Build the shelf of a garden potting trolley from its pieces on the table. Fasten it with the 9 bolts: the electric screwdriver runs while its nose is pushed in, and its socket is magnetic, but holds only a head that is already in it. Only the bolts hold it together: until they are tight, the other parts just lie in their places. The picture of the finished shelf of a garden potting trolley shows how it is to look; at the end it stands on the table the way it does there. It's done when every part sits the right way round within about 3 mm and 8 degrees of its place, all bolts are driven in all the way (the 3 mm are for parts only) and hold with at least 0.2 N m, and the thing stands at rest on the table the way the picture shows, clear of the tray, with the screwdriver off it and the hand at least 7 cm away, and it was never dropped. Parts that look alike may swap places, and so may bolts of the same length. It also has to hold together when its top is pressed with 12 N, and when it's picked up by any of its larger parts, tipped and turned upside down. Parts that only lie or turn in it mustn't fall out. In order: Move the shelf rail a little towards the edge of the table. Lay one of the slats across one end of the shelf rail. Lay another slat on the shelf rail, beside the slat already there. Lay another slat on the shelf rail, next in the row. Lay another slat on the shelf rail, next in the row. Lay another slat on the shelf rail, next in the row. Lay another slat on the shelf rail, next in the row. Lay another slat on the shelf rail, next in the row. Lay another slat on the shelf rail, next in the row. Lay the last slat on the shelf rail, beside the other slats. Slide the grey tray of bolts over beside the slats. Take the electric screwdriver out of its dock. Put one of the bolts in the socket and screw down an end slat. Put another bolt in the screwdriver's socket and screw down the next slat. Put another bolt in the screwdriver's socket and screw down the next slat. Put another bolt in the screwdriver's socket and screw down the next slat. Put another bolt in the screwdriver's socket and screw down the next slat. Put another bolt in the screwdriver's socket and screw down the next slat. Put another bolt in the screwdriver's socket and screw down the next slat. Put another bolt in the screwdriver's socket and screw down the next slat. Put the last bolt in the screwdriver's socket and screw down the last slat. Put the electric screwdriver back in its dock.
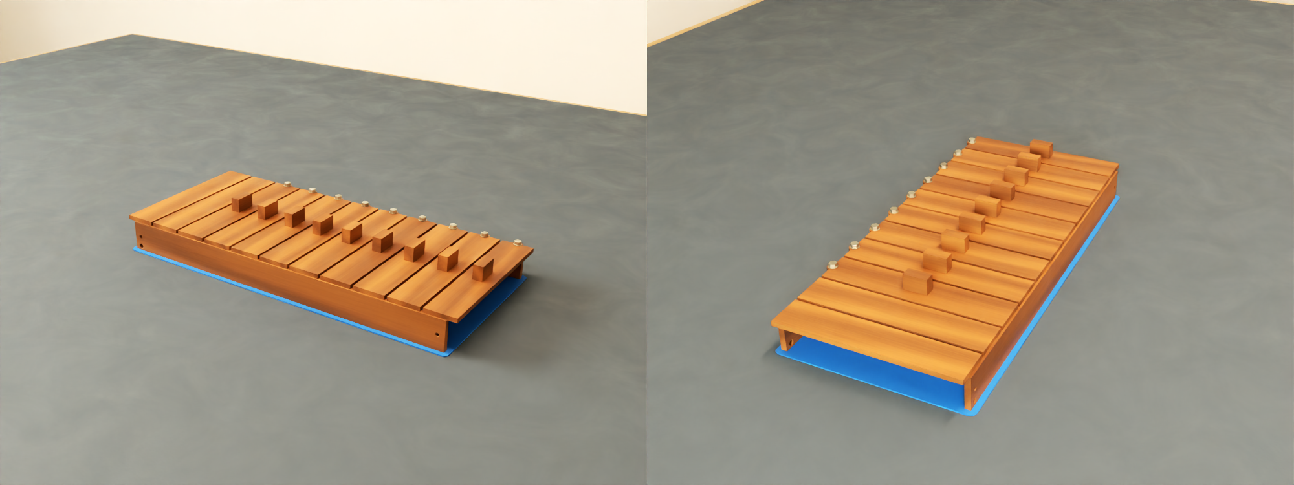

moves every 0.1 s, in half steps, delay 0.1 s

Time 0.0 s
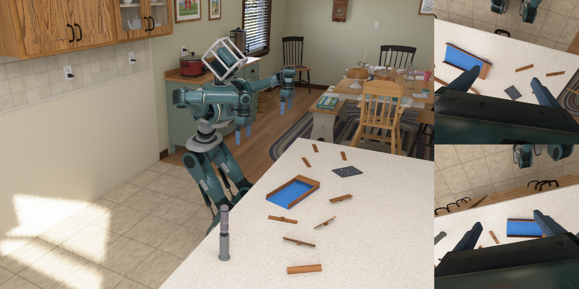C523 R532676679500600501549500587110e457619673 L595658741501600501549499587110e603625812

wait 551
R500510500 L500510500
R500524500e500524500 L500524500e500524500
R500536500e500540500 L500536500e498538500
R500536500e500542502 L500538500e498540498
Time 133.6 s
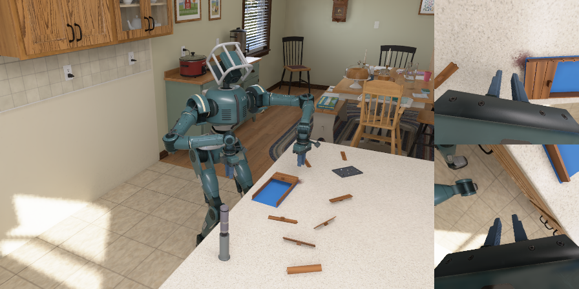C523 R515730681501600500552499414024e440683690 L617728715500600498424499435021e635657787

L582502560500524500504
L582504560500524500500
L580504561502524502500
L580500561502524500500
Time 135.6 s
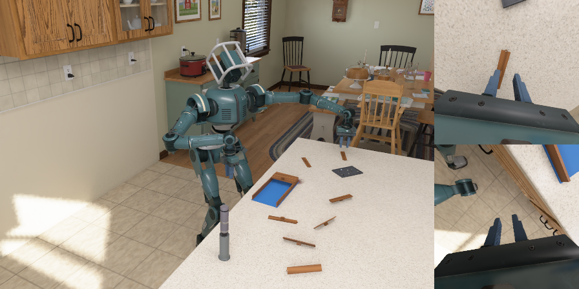C523 R515730681501600500552499414024e440682690 L698729781498600500401498516032e642662828

L509498504
hold
L500500500500500500500
hold
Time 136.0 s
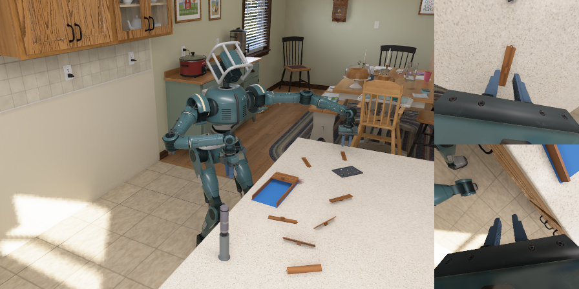C523 R515730681501600500552499414024e440682690 L700729783499600500402499519028e642662828

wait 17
L500502500
L500508502
L499518504
L500536510
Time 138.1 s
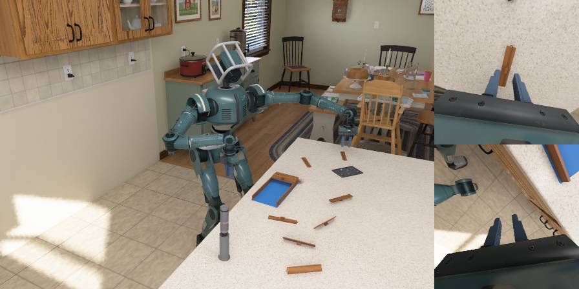C523 R515730681501600500552499414024e440682690 L700730783499600500402499519028e642662827

L501552512
L501556512
L502550508
L501538504
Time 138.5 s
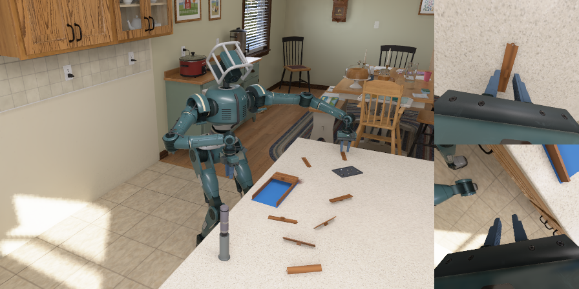C523 R515730681501600500552499414024e440682690 L700740785499600501402499519028e642666827

L502528500
L502518500
L500512500
L500504500
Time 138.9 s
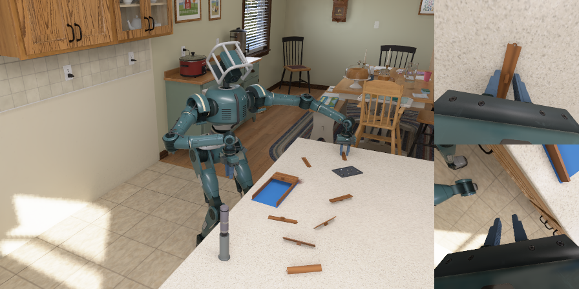C523 R515730681501600500552499414024e440682690 L701746786499600500402499519028e642668825

hold
L500498498500500500472
L500500500
L500500500
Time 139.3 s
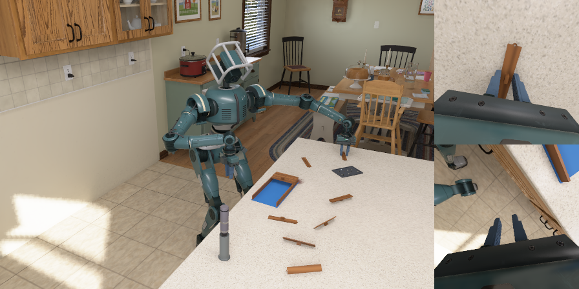C523 R515730681501600500552499414024e440682690 L701746785499600500402499519020e642668825

hold
hold
hold
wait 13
L500494500
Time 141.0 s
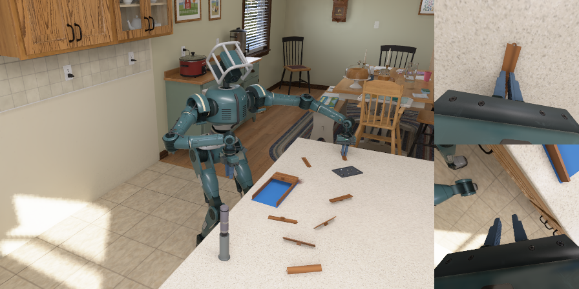C523 R515730681501600500552499414024e440682690 L701746786499600500402499519007e642669825

L500484502e501486506
L498464500
L494442499
L481434486500496500500
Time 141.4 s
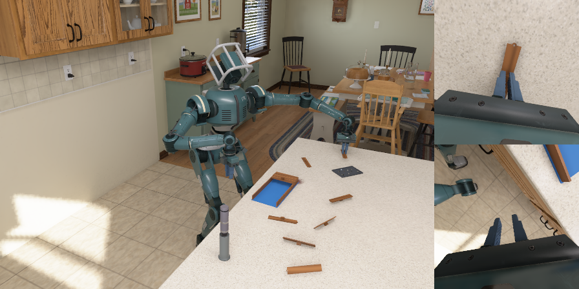C523 R515730681501600500552499414024e440683690 L700741786499600500402499519007e642666826

L463440469500490500500
L444458450500484500500
L432478439500478502500
L422494431500476502500
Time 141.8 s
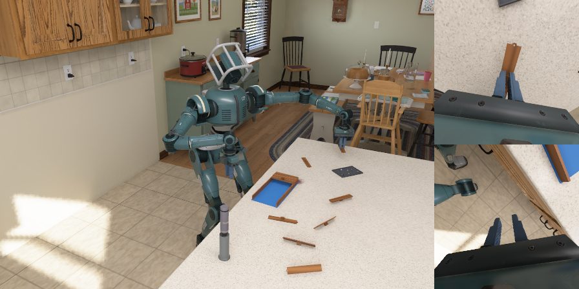C523 R515730681501600500552499414024e440683690 L692730778499600500401499511007e641661831

L419498429500476500500
L420498431500476500500
L422498431500476500500e502490471
L422500431500476502500
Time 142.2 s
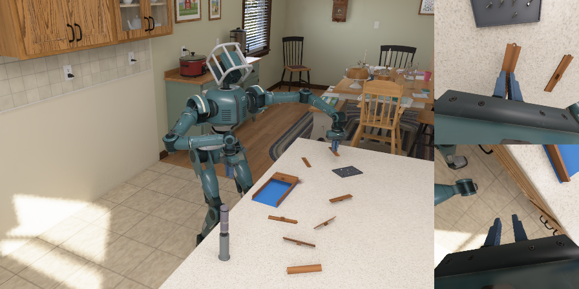C523 R515730681501600500552499414024e440683690 L675729763499600500400499493007e642661829

L421500429498476502500
L421500429498476500500
L419498429500478500500
L422498431500478500500
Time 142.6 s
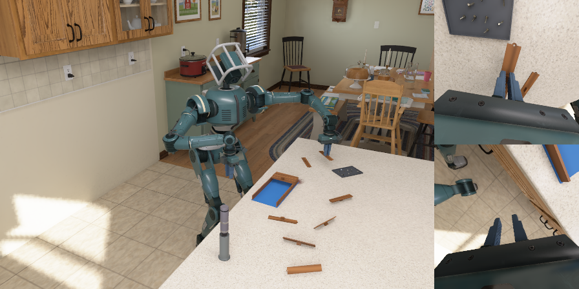C523 R515730681501600500552499414024e440683690 L659729748499600500403499476007e642659821

L422500431500476500500e495490440
Re500496500 L422502433500476500500
L420502431500476500500e488492433
Re500508500 L420502431500476502500
